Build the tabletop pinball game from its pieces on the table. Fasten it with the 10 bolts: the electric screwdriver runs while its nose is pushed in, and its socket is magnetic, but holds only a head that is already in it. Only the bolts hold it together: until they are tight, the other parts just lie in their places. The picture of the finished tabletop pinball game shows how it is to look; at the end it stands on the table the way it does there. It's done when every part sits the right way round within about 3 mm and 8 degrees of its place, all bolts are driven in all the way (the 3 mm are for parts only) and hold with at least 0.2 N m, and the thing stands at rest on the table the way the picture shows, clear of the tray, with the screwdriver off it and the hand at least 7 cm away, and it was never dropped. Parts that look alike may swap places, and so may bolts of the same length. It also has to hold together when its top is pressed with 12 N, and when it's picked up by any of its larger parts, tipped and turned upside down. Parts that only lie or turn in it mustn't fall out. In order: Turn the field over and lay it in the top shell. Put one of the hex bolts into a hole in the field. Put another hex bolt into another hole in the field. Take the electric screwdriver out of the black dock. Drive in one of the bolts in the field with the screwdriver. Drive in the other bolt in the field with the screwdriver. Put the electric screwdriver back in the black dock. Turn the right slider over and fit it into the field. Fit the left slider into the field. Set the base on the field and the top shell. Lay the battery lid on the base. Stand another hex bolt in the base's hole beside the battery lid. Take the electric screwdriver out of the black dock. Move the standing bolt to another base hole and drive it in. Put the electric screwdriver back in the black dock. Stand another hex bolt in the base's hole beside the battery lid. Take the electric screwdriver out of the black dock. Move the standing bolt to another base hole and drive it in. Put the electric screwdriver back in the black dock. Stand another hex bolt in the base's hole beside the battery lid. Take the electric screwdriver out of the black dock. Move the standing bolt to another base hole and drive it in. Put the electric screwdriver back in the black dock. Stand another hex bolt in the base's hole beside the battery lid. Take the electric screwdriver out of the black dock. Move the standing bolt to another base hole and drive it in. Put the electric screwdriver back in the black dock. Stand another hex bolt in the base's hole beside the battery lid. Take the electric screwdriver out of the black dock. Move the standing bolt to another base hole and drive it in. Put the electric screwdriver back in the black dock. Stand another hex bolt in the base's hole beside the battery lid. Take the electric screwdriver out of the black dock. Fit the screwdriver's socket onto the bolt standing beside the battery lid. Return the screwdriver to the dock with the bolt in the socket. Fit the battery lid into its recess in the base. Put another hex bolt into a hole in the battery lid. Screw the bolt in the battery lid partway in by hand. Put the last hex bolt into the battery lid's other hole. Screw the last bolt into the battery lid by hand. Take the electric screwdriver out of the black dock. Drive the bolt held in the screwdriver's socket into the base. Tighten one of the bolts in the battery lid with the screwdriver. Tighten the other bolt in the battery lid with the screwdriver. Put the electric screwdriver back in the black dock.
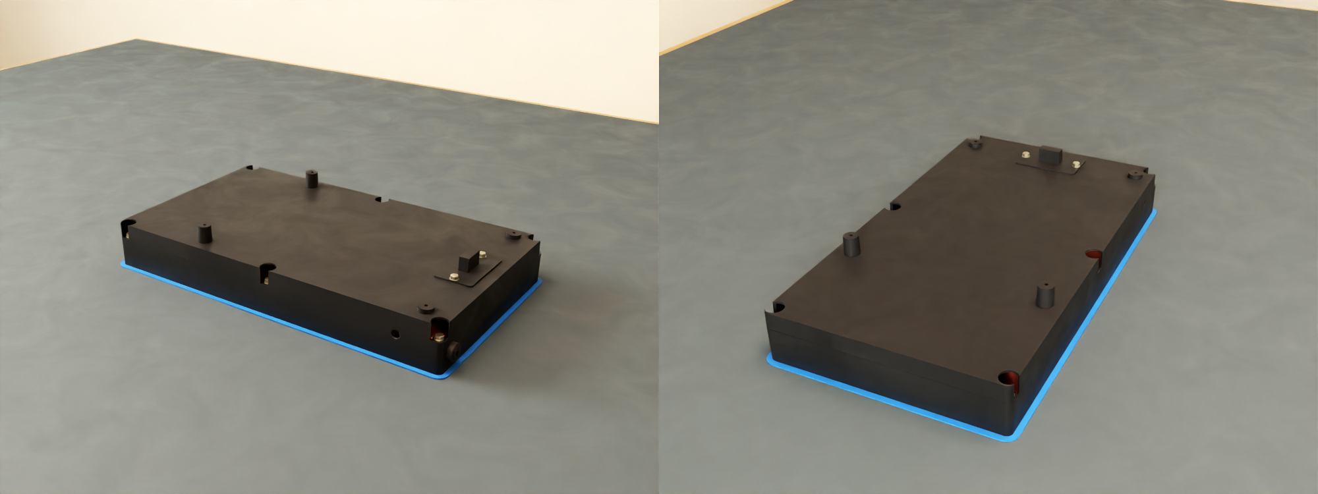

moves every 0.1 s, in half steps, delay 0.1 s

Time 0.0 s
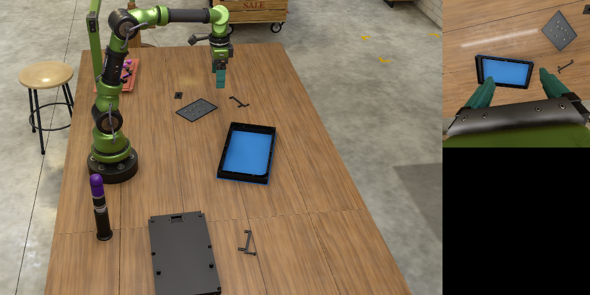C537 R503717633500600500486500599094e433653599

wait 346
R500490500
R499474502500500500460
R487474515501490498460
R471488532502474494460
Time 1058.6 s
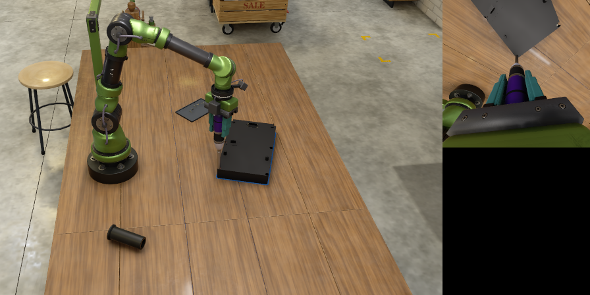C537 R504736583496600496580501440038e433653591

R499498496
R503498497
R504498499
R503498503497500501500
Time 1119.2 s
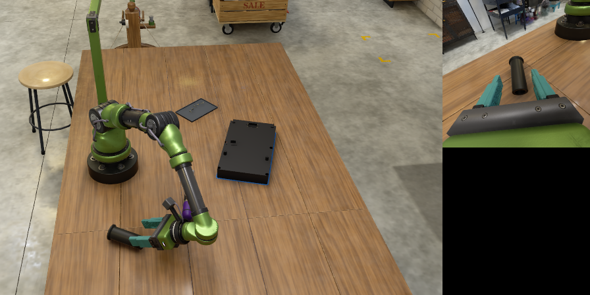C537 R447767503415541533536500593062e465699539

R492518504
R485532506
R482540509e503512497
R482538509
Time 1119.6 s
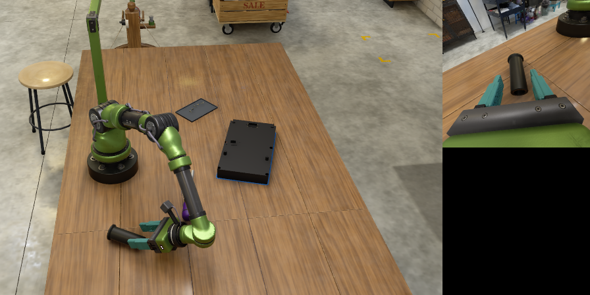C537 R445772504415541533536500593058e464700538

R485528508
R488520505
R492514504
R496508501
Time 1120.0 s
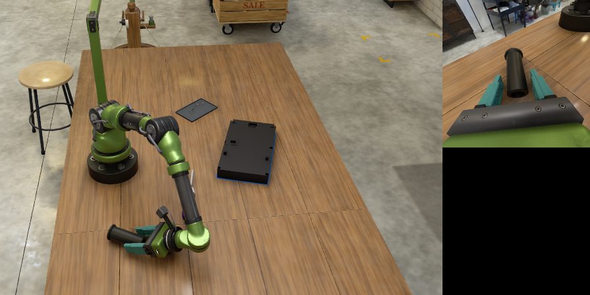C537 R442778505415541533536500593058e464702538

hold
R500500500
hold
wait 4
R500500500500498500460
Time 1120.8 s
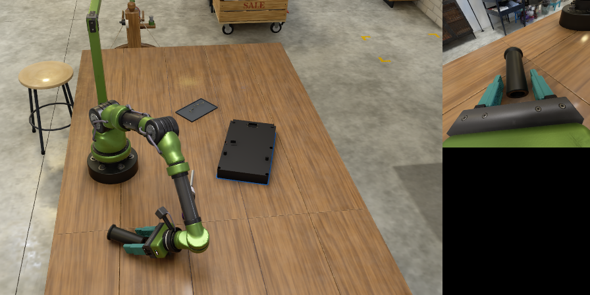C537 R442778506415541533536500593058e464702537

R500500500500498500460
R500500500500500500460
R500500500500500500460
R500500500500500500490
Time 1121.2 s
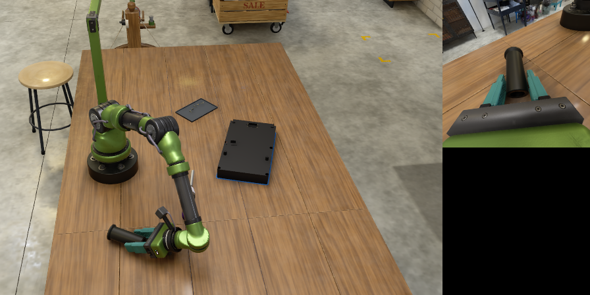C537 R442778505415541532536500593046e464702537

R500500500500500500490
R500500500500500500490
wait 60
R500498500499500497500
R499496502498500493500e498484506
R497494501497500491500
R497490501495502488500e496470513
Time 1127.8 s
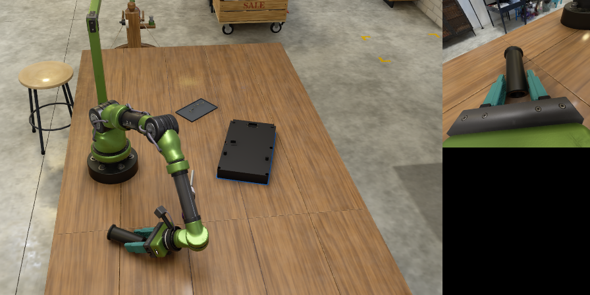C537 R442779506416544532535500594045e464701538

R496486501492502485500
R494484500491500482500
R493486502492500480460e484452518
R497472501492500480490
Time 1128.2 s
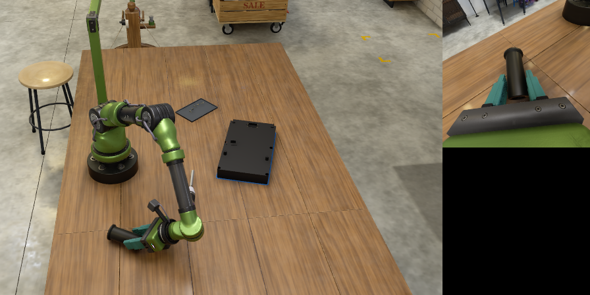C537 R441777506422555529535500594041e462693540

R497468501490502478490e483450526
R491486503488502477460
R495482503490500478500
R493480502494500481500e477466518
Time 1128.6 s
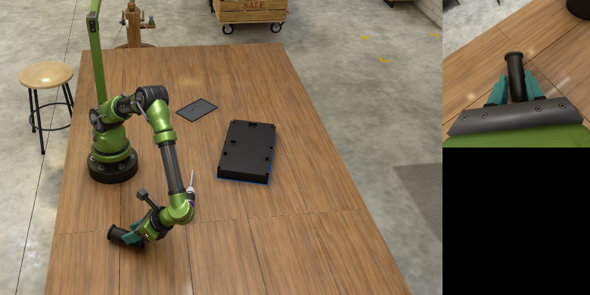C537 R440773506433570525536501593036e458682546

R491502503495500484500
R491512503495500488500e492488510
R500500500500500500500e500500500
hold
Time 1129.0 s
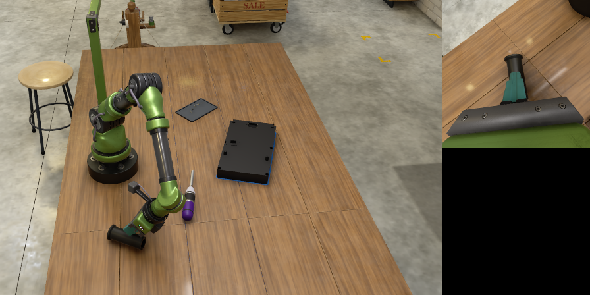C537 R440770507441578522536501593000e453675550

hold
hold
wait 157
R500486500
R502470501500500500540
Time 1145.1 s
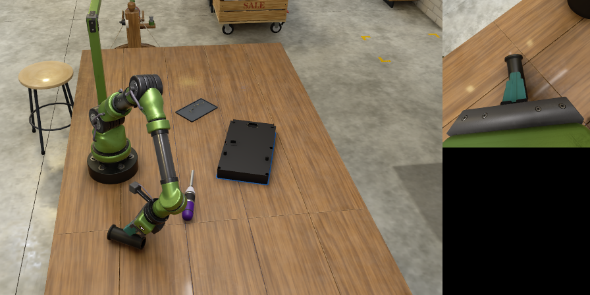C537 R440770507439576523536500593000e454676549

R506460506499512497540
R511458512497526495540
R515468518496540492540
R521480519494552492540e499496504
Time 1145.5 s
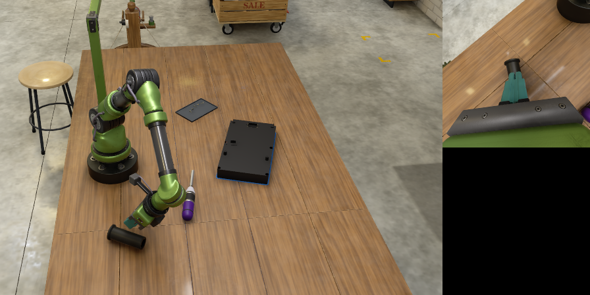C537 R441762508443578528545501590009e451672551

R525490521494556492540
R527494521492556491528
R525494521490558492500
R523496520490558492500
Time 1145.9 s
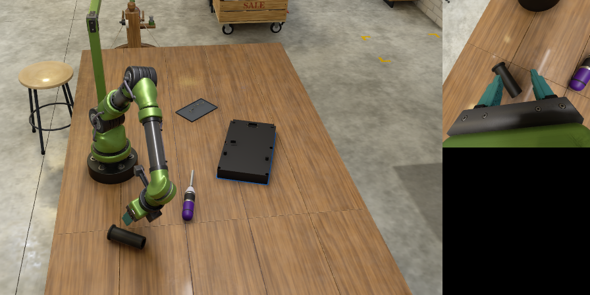C537 R446759513463583543577501564066e450671552

R524496518489558494500
R526496517489558496500
R527498515489558496500
R525500514488558498500
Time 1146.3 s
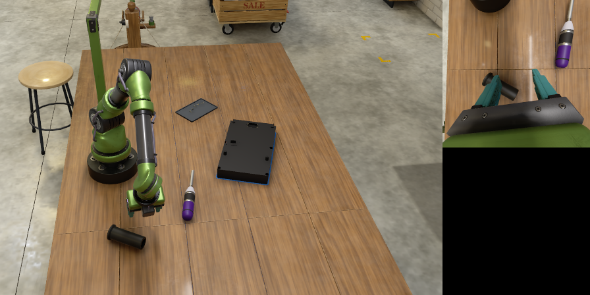C537 R452758517487588547597501525066e446667555

R522500516489556501500
R520500515489556501500
R521502513489558503500
R523502512488558505500
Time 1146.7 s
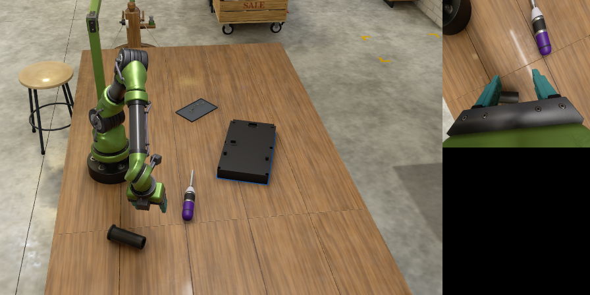C537 R457758520507591540598501481066e444662562

R522500511488558505500
R520500511490558505500
R519500512491558508500
R519500512491558510500
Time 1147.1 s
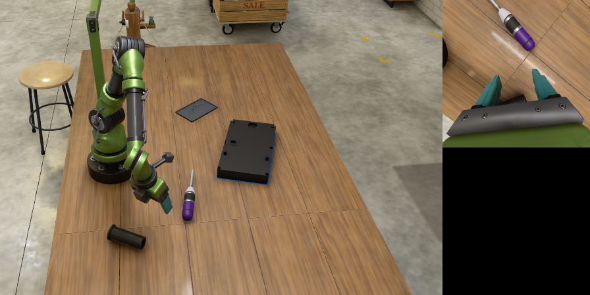C537 R461758523519595526580500441066e441658570

R517500512492558510500
R515500511494558511500
R515500513494558511500
R515500513494558511500
